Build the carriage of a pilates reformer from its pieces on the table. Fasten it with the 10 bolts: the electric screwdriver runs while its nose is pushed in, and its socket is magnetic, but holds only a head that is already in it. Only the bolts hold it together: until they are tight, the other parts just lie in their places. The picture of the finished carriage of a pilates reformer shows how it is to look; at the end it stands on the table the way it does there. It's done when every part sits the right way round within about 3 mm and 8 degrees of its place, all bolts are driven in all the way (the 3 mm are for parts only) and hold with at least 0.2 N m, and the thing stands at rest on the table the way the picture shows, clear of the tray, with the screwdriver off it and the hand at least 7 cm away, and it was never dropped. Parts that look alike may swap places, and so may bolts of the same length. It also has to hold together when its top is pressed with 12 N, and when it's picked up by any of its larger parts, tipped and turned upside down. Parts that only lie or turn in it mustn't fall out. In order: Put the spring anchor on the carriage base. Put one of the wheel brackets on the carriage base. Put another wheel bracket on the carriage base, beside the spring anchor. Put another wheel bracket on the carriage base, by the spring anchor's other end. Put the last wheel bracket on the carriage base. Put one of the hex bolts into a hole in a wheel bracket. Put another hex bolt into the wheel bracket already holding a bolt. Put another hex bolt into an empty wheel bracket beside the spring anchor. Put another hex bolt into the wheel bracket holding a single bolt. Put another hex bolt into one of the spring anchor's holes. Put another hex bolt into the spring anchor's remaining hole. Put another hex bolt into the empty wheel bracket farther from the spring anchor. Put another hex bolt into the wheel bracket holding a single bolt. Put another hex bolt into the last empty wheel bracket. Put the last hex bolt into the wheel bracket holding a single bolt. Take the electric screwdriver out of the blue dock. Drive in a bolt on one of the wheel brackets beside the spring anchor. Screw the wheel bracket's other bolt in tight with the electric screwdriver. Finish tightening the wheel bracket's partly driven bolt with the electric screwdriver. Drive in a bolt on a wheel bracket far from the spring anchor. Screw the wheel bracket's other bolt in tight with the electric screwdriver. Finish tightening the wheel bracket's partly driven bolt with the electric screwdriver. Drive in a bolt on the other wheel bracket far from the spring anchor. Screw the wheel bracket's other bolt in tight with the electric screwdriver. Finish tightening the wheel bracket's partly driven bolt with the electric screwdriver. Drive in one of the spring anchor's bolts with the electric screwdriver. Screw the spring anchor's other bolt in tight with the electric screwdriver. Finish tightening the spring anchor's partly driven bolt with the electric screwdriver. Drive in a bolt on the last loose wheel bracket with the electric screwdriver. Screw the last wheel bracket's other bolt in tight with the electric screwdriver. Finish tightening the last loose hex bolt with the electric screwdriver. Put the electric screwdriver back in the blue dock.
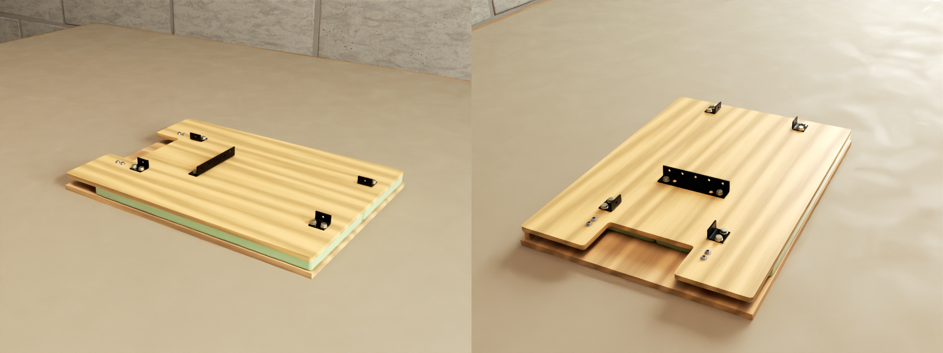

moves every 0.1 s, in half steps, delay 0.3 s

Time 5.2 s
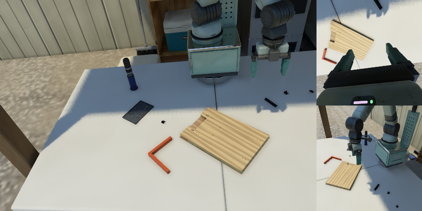C542 R580653445500600500599500489094e555548507

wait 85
R505500509500508500488
R514502525500522500500
R525502544500540500500
R533498564500562500500
R537500575500576500500
R539508577500578500500
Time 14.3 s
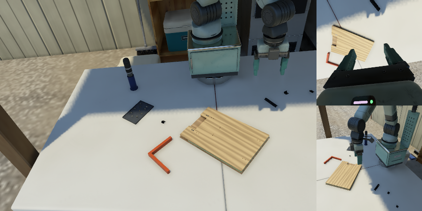C542 R582653448500600500598500478082e555547509

R536530570500570500500
R528562551502554500500
R519584533502536500500
R513594520500522500500
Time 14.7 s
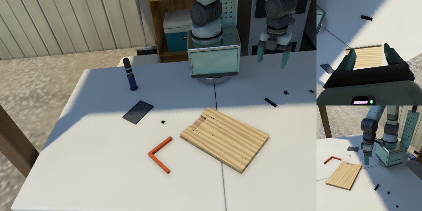C542 R590654464500600500572500430082e559544518

R508598513500514500500
R505600509500510500500
R502596502
R502598502
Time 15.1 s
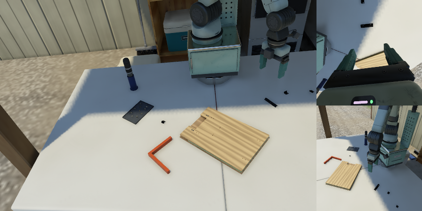C542 R594673471500600500552501414082e568548514

R502598502
R501602504
R499588504
R500562502
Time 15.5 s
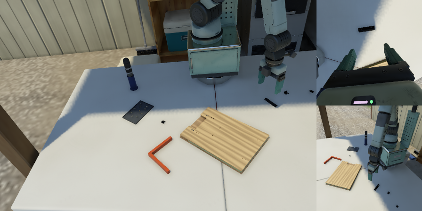C542 R595695472499600501549501413082e578560502

R500534500
hold
R500502500
R500500500
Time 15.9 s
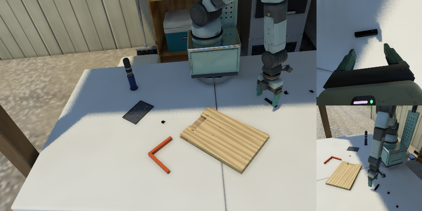C542 R595713472500600500549501413082e584575491

R500500500500502500500
hold
hold
hold
hold
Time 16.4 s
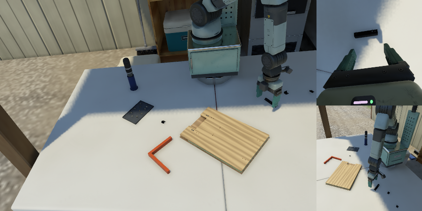C542 R595713472500600500549500413082e584575490

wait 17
R513498510495502507500
R527498518491502517500
R531498519489504521500
R528498516489504521500
R524500518491502519500
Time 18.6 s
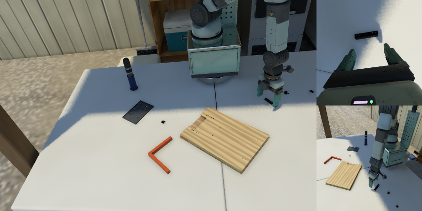C542 R597713474496600498548500412082e588575493

R522500516492502515500
R513500508493502509500
R504500503
hold
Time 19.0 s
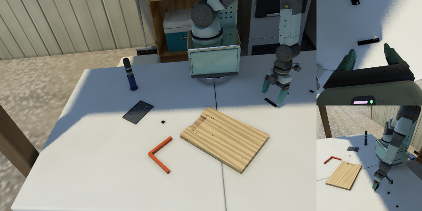C542 R602713478481598491546501411082e606579511

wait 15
R500502500
R500508500
R498516500
R496524499
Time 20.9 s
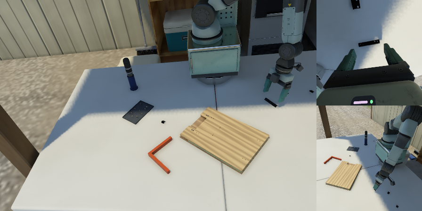C542 R603712478479597489545500411082e610581517

R496528499
R498528500
R500524500
R500516500
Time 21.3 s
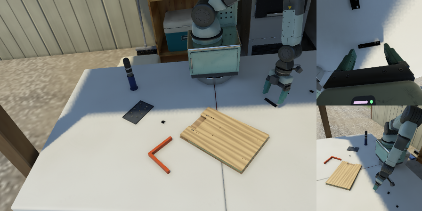C542 R603717478479597489545500411082e611585515

R500510500
hold
hold
R500500500500500500497
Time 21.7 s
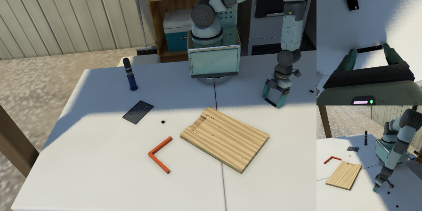C542 R603721478479597489545500411082e612588514

hold
hold
R500500500500500500497
hold
R500500500500500500497
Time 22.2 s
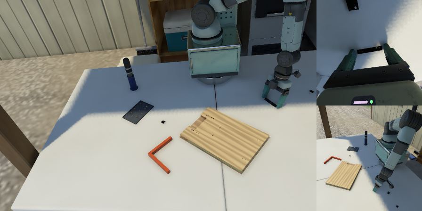C542 R603721478479597489545500411079e612588513

hold
R500500500500500500497
hold
hold
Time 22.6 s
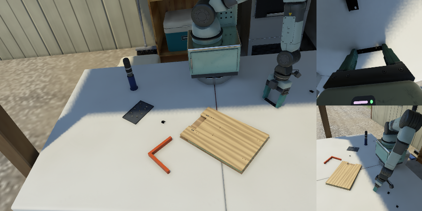C542 R603721478479597489545500411073e612588513

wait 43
R500494500
R500480502
R502466502
R502454502
R502438500
R500418498
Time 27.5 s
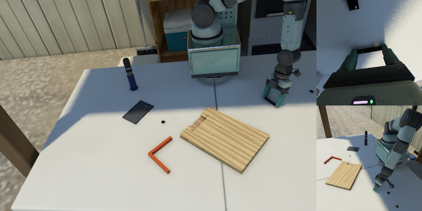C542 R603718478479597489545500411072e611585515

R498408498
R492404497502502500500e451428527
R489408492502504498500
R486404486503506494500
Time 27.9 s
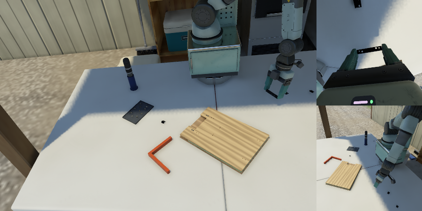C542 R603703478479597489545500411072e605571522

R482408483505508491500
R475408480506512487500
R466414474509518479500
R455422463511524471500
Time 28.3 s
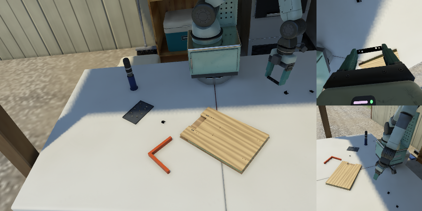C542 R601685477481598491543500410072e595560525

R449438452512530463500
R447460449510532459500
R446478447509534455500
R444492447505536452500
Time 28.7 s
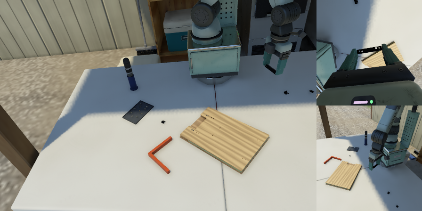C542 R593665471496600498530500405072e575547524

R446500447501536454500
R442498446499534455500
R440494444497534455500
R441494440493536454500
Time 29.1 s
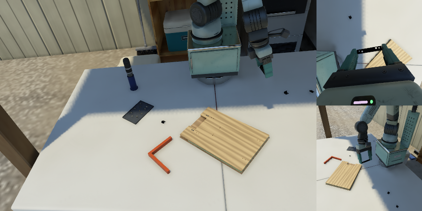C542 R580660458534594500501500400072e554545512

R440498442489534456500
R438506446486534457500e446534443
R438518446484534459500
R438536446482532461500
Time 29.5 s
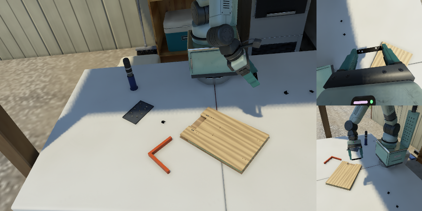C542 R567659445562577484475500403072e541550501

R443554449483528467500
R452568456486524474500
R467576466489518480500
R474584474492512487500
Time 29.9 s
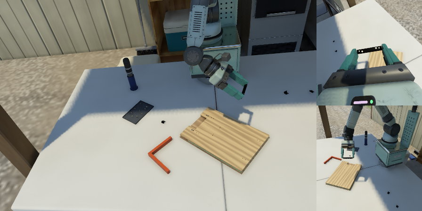C542 R555663435574555462455500411072e531558490

R478588482493508493500e470594447
R485594492
R490602496
R494600501
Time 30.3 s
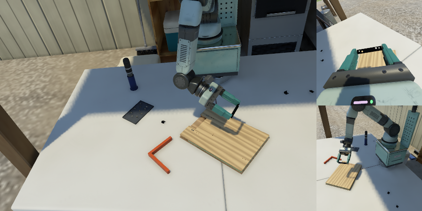C542 R546679427575539447443501418072e519578475

R495588503
R500560500
R503534496e504534490
hold
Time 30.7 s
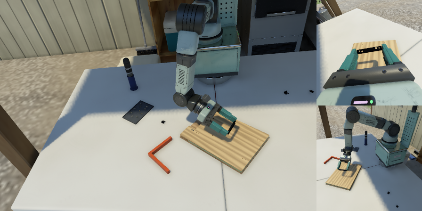C542 R544701425575537446441500419072e514599466

R500502500
hold
hold
hold
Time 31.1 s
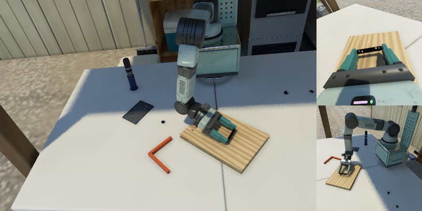C542 R544710425575538446441500419072e514608464

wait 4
R502504498
R505510497
R505512497
R502512498
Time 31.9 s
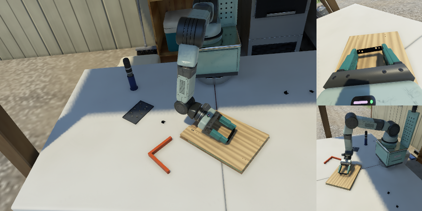C542 R544710425575538445441500419072e514608464

R502510498
R500506500
R500504500
hold
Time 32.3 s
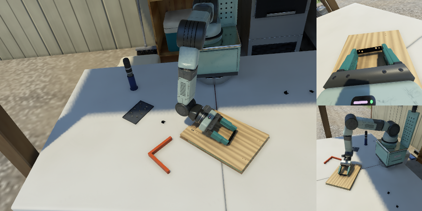C542 R544713425575538446441500419072e514610463

R500502500
hold
hold
hold
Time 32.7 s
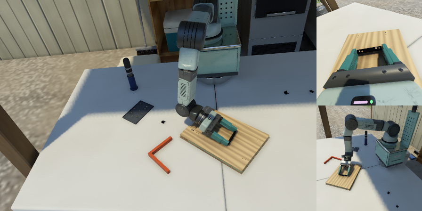C542 R544713425575538445441500419072e514611463

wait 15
R500500500500500498511
hold
hold
hold
hold
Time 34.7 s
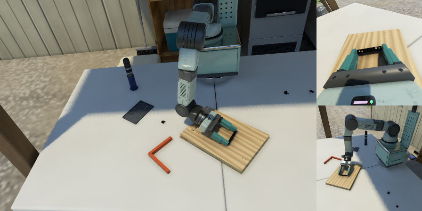C542 R544714425575537445441500419072e514611463

hold
R500498500
R500490500
R500480500
R498470500
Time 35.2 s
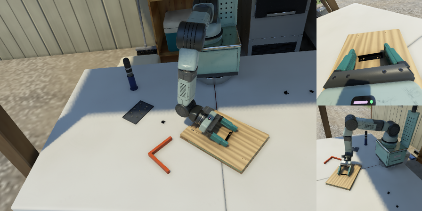C542 R544714425575537445441501419083e513611463

R500466500500498502500
R504470501501490504500
R507478505505478507500
R507486507506462511500e531482497
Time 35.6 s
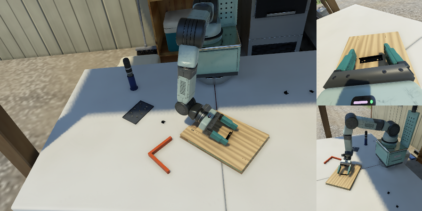C542 R544709425575537445441500419083e514605464

R507494507508452515500
R507500507507448519500
R503502509505446521500
R503502509503446521500
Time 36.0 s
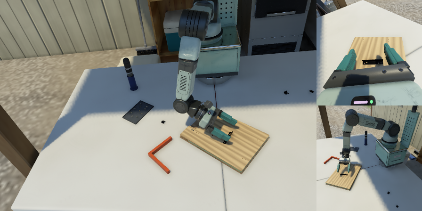C542 R545704425581543460455500410083e518602464

R503502509501446520500
R501502508499444520500e548516491
R499504508497444520500
R499504506493444521500
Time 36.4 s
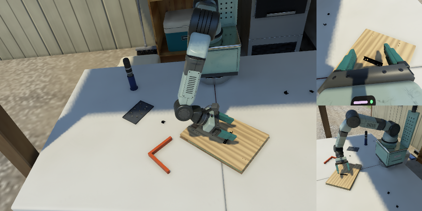C542 R547705428581558500500500400083e528603462

R497504504491442521500
R495504505489444519500
R495504503487444518500
R494504501485442516500
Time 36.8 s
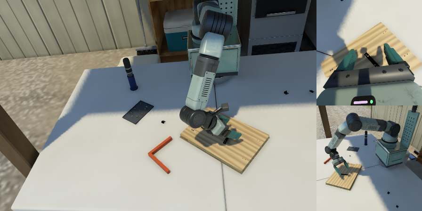C542 R546705429567569527537500407083e536605461

R496506499483438516500e556502505
R495506495482438513500
R495504493480440511500
R495502495478440509500
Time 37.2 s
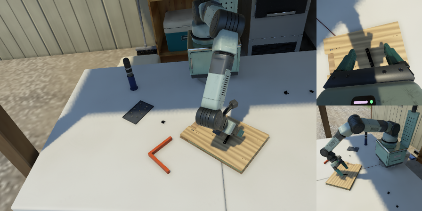C542 R545706430541580543573499432083e546606461

R497502495477438506500
R499502492475438504500
R500502490476438500500e537468522
R500500488476436498500
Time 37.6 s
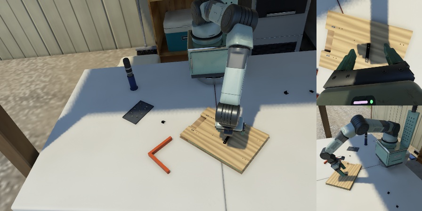C542 R544707429513589543596499473083e557603464

R502500488476436496500
R504500488477434492500
R508502489478434488500
R508502489480434485500
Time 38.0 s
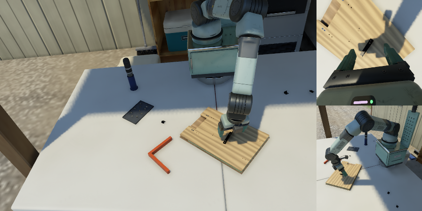C542 R544707427495596527598499521083e564596468

R507500493482440485500
R507498495488458488500
R505498497495476493500
R502500498498488498500
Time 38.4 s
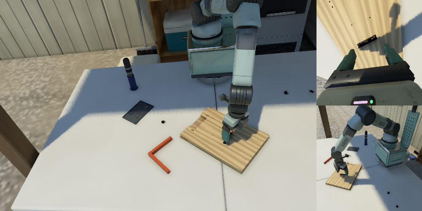C542 R545708424495600507575499566083e560587471

hold
hold
hold
hold
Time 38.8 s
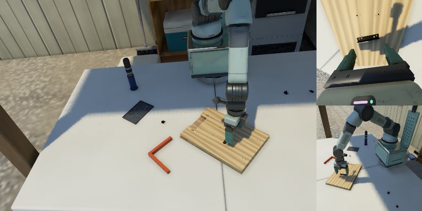C542 R546708423499600500558500581083e554583471

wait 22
R495504503
R491510507
R486518510
R489526508
R493530507
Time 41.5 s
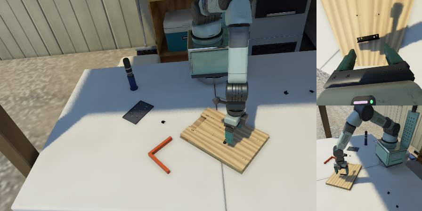C542 R546708424500600500559500581083e553583471

R497526504
R498518500
R500512500
R500508500
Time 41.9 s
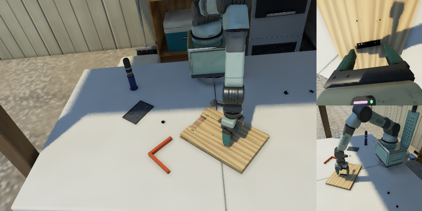C542 R544713425500600500558500581083e551586469

R502504498
hold
hold
R500500500500500498497
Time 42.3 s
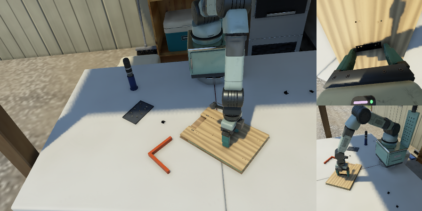C542 R543716425499600500559500581083e551589468

hold
hold
R500500500500500502497
hold
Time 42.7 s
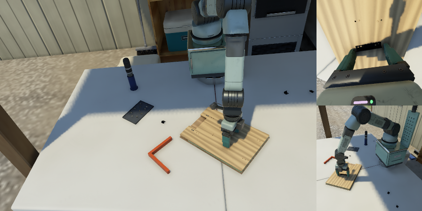C542 R544717425500600501559499581083e550589468

R500500500500500500497
hold
R500500500500500500497
hold
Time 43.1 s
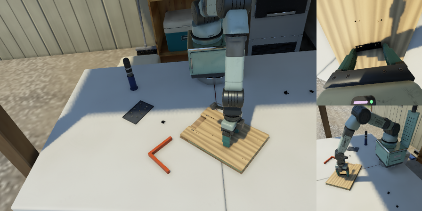C542 R544717425500600500559500581074e551589468

R500500500500500500497
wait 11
R500498500
R500488502
R497478504
R490472511500504500500
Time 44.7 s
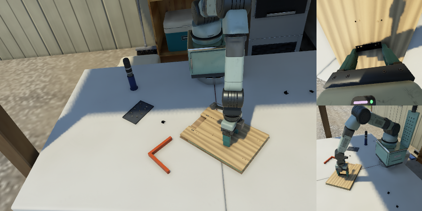C542 R544717425500600500559500581071e551589468

R480470521500508500500
R464480535500514500500
R454496546500518500500
R459510540500516500500
